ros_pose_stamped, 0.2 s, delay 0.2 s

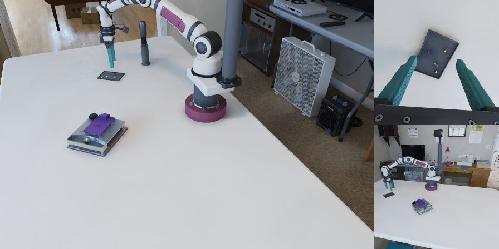R 286 -455 81, 0 1 -100, 29 96 1, 70. Camera 478 984 721, -30 -75 -59, -93 38 0
pose: {position: {x: 0.2855, y: -0.4549, z: 0.0806}, orientation: {x: -0.147, y: -0.989, z: -0.004, w: 0.000}}
gripper: {position: 0.0700}

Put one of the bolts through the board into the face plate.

pose: {position: {x: 0.2861, y: -0.4519, z: 0.0760}, orientation: {x: -0.366, y: -0.931, z: -0.004, w: 0.005}}
gripper: {position: 0.0245}
